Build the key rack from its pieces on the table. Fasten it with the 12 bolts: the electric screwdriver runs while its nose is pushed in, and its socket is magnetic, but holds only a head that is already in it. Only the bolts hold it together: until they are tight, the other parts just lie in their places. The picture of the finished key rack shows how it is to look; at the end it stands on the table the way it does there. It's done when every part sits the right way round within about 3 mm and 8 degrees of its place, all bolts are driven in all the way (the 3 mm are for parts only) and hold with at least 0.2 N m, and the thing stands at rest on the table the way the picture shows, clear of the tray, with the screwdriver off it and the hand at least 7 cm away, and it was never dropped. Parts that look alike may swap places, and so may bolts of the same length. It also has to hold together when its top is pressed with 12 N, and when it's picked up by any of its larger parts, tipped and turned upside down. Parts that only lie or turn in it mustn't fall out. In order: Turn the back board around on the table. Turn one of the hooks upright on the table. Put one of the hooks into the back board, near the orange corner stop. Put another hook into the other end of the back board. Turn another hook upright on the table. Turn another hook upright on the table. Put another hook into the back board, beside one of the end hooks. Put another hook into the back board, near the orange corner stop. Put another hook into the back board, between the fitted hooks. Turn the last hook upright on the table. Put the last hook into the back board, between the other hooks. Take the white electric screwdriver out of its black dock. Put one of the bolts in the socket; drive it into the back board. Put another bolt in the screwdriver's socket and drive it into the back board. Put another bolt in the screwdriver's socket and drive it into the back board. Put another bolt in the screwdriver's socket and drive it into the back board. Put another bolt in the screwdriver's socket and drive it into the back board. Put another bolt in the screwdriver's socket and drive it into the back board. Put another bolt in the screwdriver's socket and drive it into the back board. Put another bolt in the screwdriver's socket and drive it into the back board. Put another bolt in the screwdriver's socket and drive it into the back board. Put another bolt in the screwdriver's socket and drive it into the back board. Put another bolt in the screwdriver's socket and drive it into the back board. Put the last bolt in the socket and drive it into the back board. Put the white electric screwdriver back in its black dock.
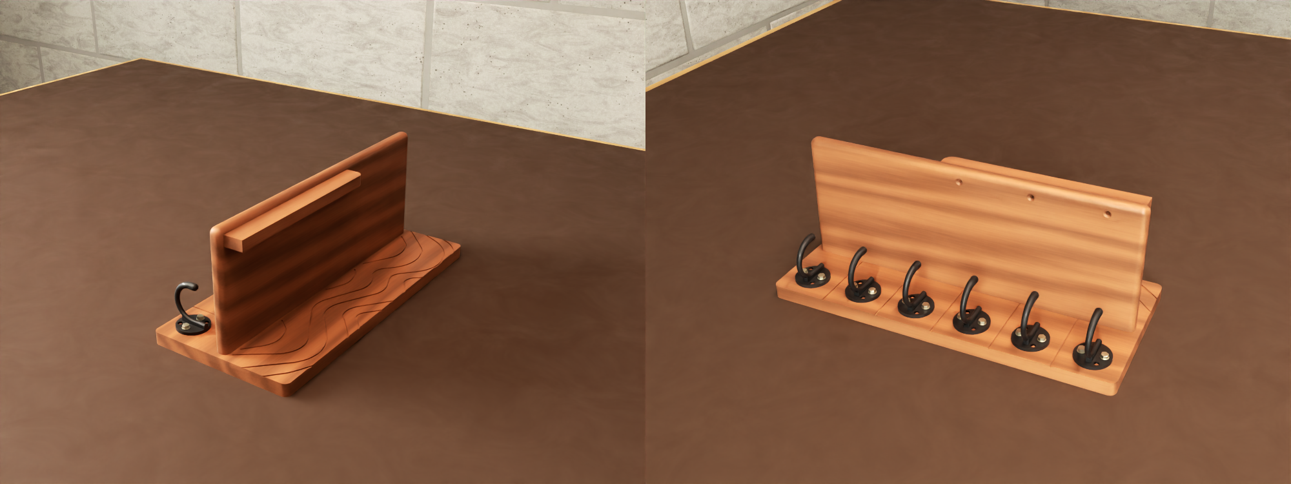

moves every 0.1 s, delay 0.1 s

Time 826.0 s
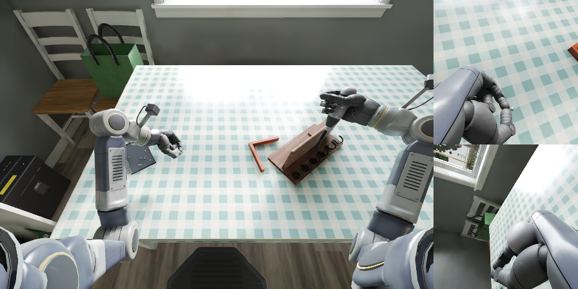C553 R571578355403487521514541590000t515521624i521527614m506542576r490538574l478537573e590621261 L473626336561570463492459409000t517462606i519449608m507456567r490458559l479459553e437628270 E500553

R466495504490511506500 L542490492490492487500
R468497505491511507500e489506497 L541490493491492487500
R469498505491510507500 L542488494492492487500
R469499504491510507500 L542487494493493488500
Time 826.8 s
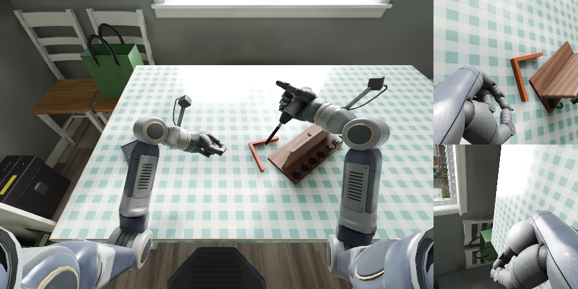C553 R543576361419477554527568568000t515521624i521527614m506542576r490538574l478537573e579626261 L509615332587536466493440420000t517462606i519449608m507456567r490458559l479459553e444629269 E500553

R469506510496505504500 L505495502
R474506509498503502500 L501498499501499500500
R482507502
R489507495
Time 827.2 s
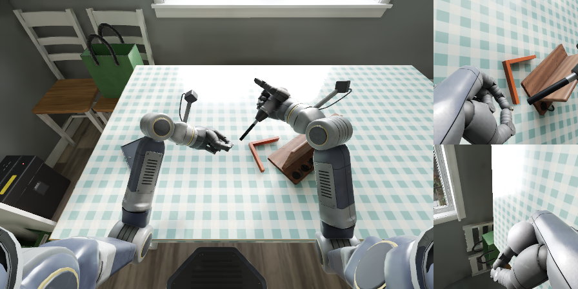C553 R530579366425475561527573563000t515521624i521527614m506542576r490538574l478537573e574627264 L513613333587535466493440420000t517462606i519449608m507456566r490458559l479459553e445629271 E500553

R495504494t508525493
R498501497499500500500
hold
Rt507525493
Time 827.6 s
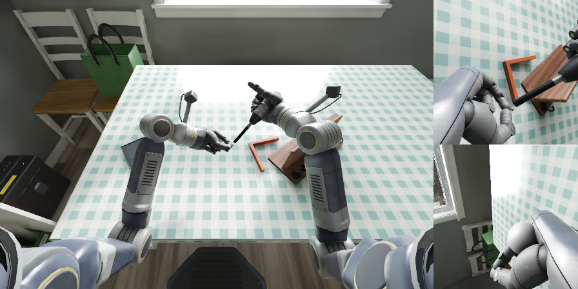C553 R528581365426475562527573562000t516521624i521527614m506542576r490538574l478537573e572629262 L513613333588535467493440420000t517462606i519449608m507456567r490458559l479459553e445629271 E500553

hold
hold
R499498499499500500500
hold
hold
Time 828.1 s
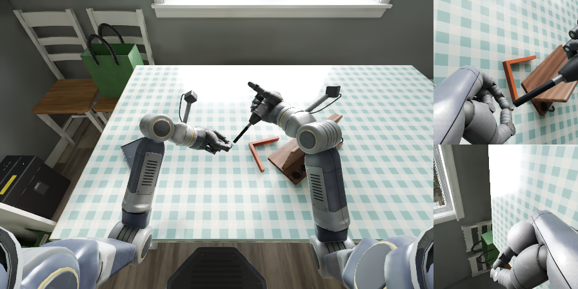C553 R527581365426475562526574562000t516521624i521527614m506542576r490538574l478537573e572628262 L513613333588535467493440420000t517462606i519449608m507456567r490458559l479459553e445629271 E500553

hold
hold
hold
hold
hold
hold
Ri503485486
hold
hold
Ri504484485
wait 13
R500499498499500499500
R500500497498501499500
R500500497498502498500
R499501497498502498500
R498501497498502498500
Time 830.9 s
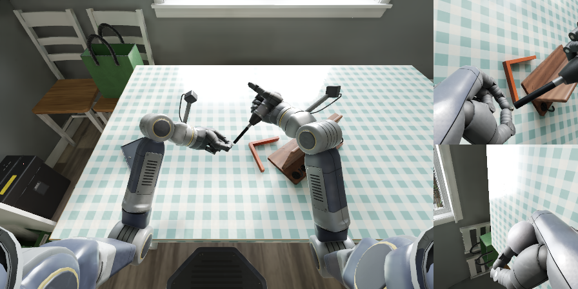C553 R528582365426477564528575560000t516521624i521527614m506542576r490538574l478537573e572628263 L513613333588535467493440420000t517462606i519449608m507456567r490458559l479459553e445629271 E500553

hold
R498500499
R498500499
hold
